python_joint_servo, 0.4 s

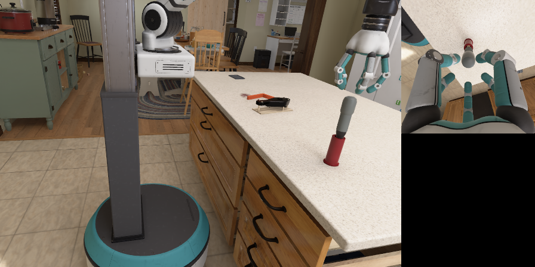R joints 40 43 68 1 70 39, 566 -425 1021, 0 2 -100, 18 -98 -2, 60, tips 0 -38 147, 36 -12 147, 22 31 147, -22 30 147, -36 -12 146. Torso joints 680. Base. Camera -55 -1051 1184, 24 88 -41, 97 -24 6
arm.servo_j([0.705, 0.748, 1.181, 0.016, 1.224, 0.677])
arm.gripper.move(0.060)
arm.move_thumb(0.000, -0.038, 0.147)
arm.move_index(0.036, -0.012, 0.147)
arm.move_middle(0.022, 0.031, 0.147)
arm.move_ring(-0.022, 0.030, 0.147)
arm.move_little(-0.036, -0.012, 0.146)
torso.move(0.680)
base.move(0.000, 0.000, 0.000)

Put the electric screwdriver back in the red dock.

finish()
